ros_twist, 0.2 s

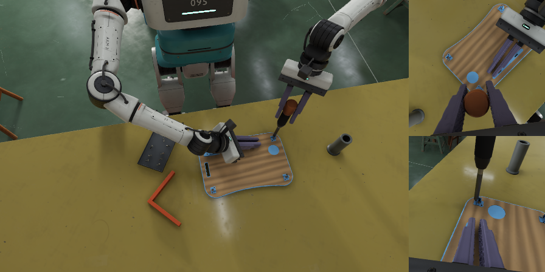R 457 153 27, -14 80 -58, 99 17 0, 8. L 447 223 179, 29 -20 -94, -57 -82 0, 35. Base. Camera 806 -93 871, -43 7 -90, 16 99 0

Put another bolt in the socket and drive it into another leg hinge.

right_twist: {linear: {x: 0.000, y: 0.000, z: 0.000}, angular: {x: 0.00, y: 0.00, z: 0.00}}
right_gripper: {position: 0.009}
left_twist: {linear: {x: 0.000, y: 0.001, z: -0.012}, angular: {x: 0.00, y: 0.00, z: 0.00}}
left_gripper: {position: 0.025}
cmd_vel: {linear: {x: 0.000, y: 0.000}, angular: {z: 0.00}}
